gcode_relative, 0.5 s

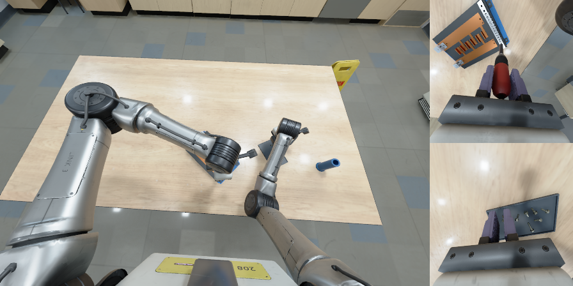R 510 -308 46, 7 -16 -98, -93 -38 0, 13. L 318 -13 219, 0 0 -100, -99 -17 0, 30. Base. Camera 216 3 737, 36 2 -93, 5 -100 0

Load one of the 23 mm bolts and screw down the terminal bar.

T2 G91 G1 X-0.8 Y0.0 Z-18.8 A0.0 B0.0 C0.0 S0.1
